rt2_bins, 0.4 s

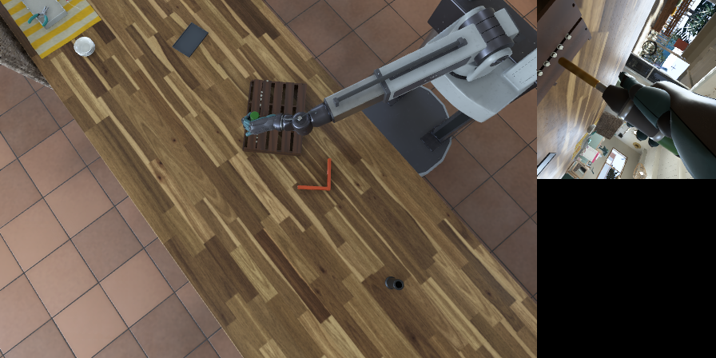R 771 -351 176, 5 -97 -25, 99 8 -13, 0, tips 65 97 78, 21 45 88, 5 36 83, -11 35 78, -28 42 74. Base. Camera 1005 122 1434, -11 -17 -98, -79 61 -2

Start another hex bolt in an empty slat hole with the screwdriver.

0 127 128 121 128 128 120 255 128 128 128 128 128 128 128 128 128 128 128 128 128 128 128 128 128 128
